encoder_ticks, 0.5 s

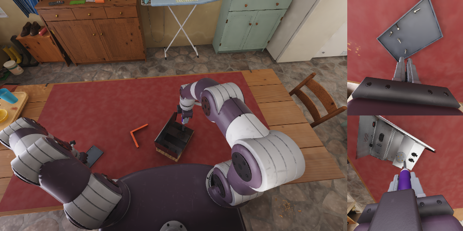R joints -9 4 82 52 0 42 -81, 433 -126 1001, 0 1 -100, 100 0 0, 31. L joints 49 68 24 78 -12 13 148, 303 479 810, -7 -1 -100, 9 -100 0, 8. Torso joints 848. Base. Camera 12 -7 1710, 53 -7 -84, -13 -99 0
1941,2094,2987,2640,2052,2523,1127,31,2602,2817,2320,2936,1916,2200,3732,8,848,0,0,2048

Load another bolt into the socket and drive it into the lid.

1942,2112,2984,2630,2052,2517,1126,21,2602,2817,2320,2936,1916,2200,3732,9,848,0,0,2048
